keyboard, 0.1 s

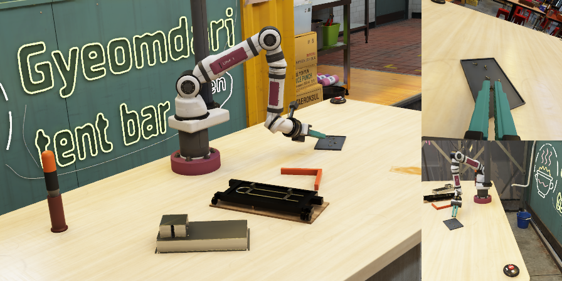R 344 705 2115, 72 42 56, 67 -19 -72, 6. Camera 748, -2 31 95, 100 7 0

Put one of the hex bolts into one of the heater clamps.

> a8 r2 s20 k7 q4 l3 x3
